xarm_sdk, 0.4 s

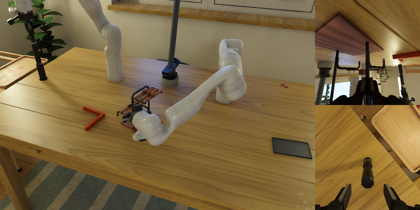R 222 -739 265, 0 0 -100, -66 -75 0, 61. L 472 -6 97, -69 -59 -42, 64 -76 1, 6. Camera 1344 449 814, -77 -30 -57, -36 93 -1
right.set_servo_cartesian([221.7, -739.3, 265.5, -179.9, -0.1, -41.4])
right.set_gripper_position(605)
left.set_servo_cartesian([472.0, -6.3, 96.5, 179.3, 65.4, 39.5])
left.set_gripper_position(62)

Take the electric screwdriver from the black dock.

right.set_servo_cartesian([222.1, -740.1, 208.1, -179.9, 0.0, -38.7])
left.set_servo_cartesian([471.1, -5.2, 87.9, 179.3, 64.8, 39.6])
left.set_gripper_position(0)
